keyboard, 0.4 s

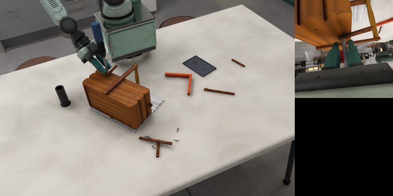R -233 732 924, 61 68 -40, 55 0 83, 22. Camera 920, -5 70 71, 100 8 0

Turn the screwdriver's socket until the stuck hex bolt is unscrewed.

> a2 w2
